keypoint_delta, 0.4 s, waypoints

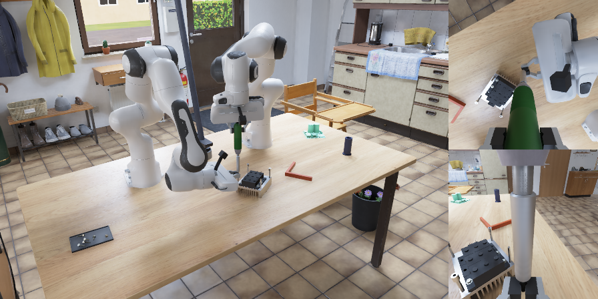R 25 684 1262, 91 13 40, 40 0 -92, 4. L 35 491 1265, 0 100 -3, -99 0 -16, 30. Camera 845, -1 41 91, 100 3 0

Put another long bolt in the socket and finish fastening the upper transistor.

R500502500498500504502500496 L500504500530499506470499496
